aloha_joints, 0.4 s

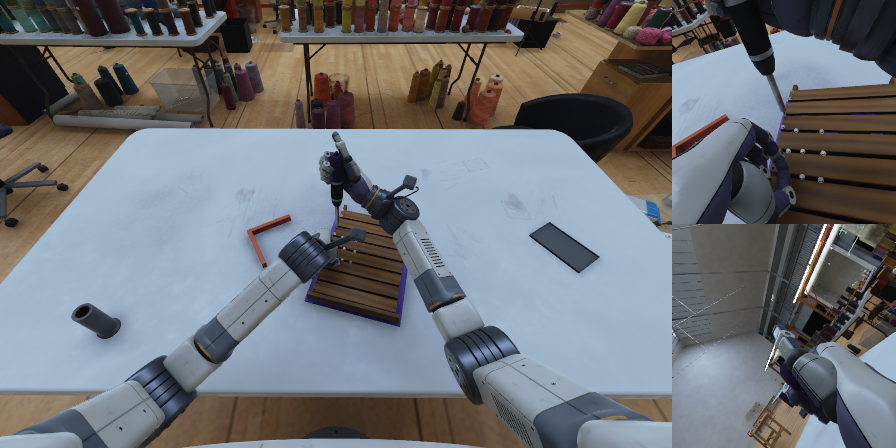R joints 30 4 -21 70 126 -45 -13, 620 50 264, -19 94 27, 96 13 23, 0, tips 66 96 78, 21 39 80, 5 38 77, -11 36 73, -29 45 71. L joints 22 13 -45 106 0 -78 69, 528 2 54, 8 -34 -94, -97 -24 0, 0, tips 18 -41 106, 20 -52 107, 7 -45 62, -10 -43 56, -22 -42 51. Torso joints 700. Base. Head 0 49. Camera 128 0 648, 65 0 -76, 0 -100 0
[0.376, 0.220, -0.782, 1.841, -0.006, -1.363, 1.209, 0.00, 0.018, -0.041, 0.106, 0.020, -0.052, 0.107, 0.007, -0.045, 0.062, -0.010, -0.043, 0.056, -0.022, -0.042, 0.051, 0.516, 0.062, -0.366, 1.223, 2.199, -0.785, -0.229, 0.00, 0.066, 0.096, 0.078, 0.021, 0.039, 0.080, 0.005, 0.038, 0.077, -0.011, 0.036, 0.073, -0.029, 0.045, 0.071, 0.700, 0.000, 0.000, 0.000, 0.001, 0.862]

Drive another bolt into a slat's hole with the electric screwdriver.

[0.375, 0.220, -0.782, 1.843, -0.006, -1.363, 1.210, 0.00, 0.019, -0.046, 0.103, 0.020, -0.048, 0.105, 0.007, -0.045, 0.062, -0.010, -0.043, 0.056, -0.021, -0.041, 0.051, 0.514, 0.056, -0.363, 1.209, 2.198, -0.795, -0.244, 0.00, 0.064, 0.096, 0.080, 0.021, 0.039, 0.076, 0.005, 0.039, 0.070, -0.011, 0.037, 0.066, -0.029, 0.044, 0.069, 0.701, 0.000, 0.000, 0.000, 0.004, 0.862]
